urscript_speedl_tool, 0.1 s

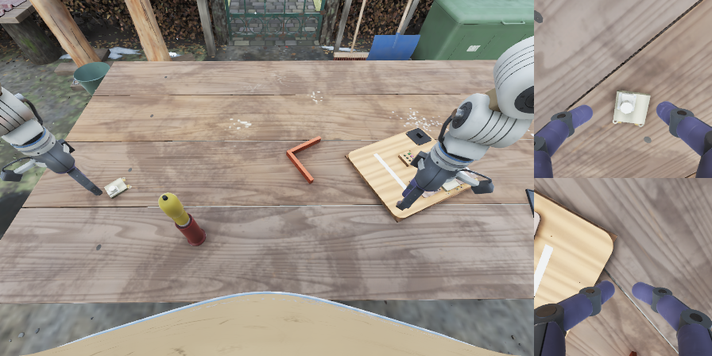R 321 465 245, 0 100 -1, -64 0 -77, 16, tips 0 -16 146, 0 16 146. L -460 496 303, 0 100 -1, -81 1 59, 60, tips 0 40 146, 0 -37 146. Base. Head 0 57. Camera 582, 0 84 54, 100 0 0

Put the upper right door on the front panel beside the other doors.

speedl(in_tool([0.000, 0.000, 0.000, 0.00, 0.00, 0.00]), a=5) # right
rq_move(224) # right
set_thumb([0.000, 0.000, 0.000]) # right
set_index([0.000, 0.000, 0.000]) # right
speedl(in_tool([-0.047, 0.012, 0.031, 0.01, 0.01, 1.01]), a=5) # left
rq_move(253) # left
set_thumb([0.000, -0.091, -0.033]) # left
set_index([0.000, 0.088, -0.046]) # left
set_base([0.000, 0.000, 0.00])
set_head([0.00, 0.00])
